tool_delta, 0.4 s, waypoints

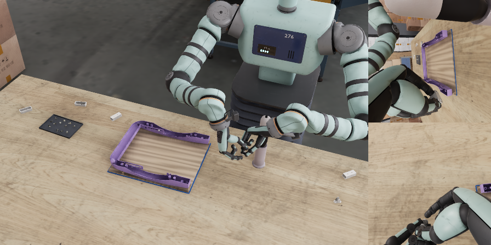R 192 959 993, 83 56 5, -47 74 -48, 11, tips 13 23 105, 13 56 105, 5 36 62. L 203 964 999, -46 77 -44, 68 -1 -73, 0, tips 13 -33 104, 14 -47 105, 6 -37 56. Base. Camera 1132, 0 64 77, 100 -1 0

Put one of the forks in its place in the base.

R499500500500500500490t499507500i500492500m500500500 L500500500t501495498i500505499 B500500500
